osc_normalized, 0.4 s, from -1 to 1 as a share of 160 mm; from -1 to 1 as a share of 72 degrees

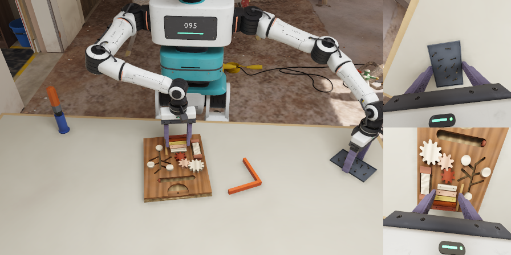R 407 -35 54, 1 -4 -100, 18 -98 4, 73. L 437 658 15, 0 1 -100, 68 -73 0, 96. Base. Camera 1364 76 975, -75 -4 -66, -6 100 0

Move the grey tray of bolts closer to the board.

[-0.066, -0.309, 0.263, 0.021, 0.008, 0.044, 0.04, 0.005, 0.001, 0.022, 0.000, 0.000, 0.000, -0.34, 0.000, 0.000, 0.000]
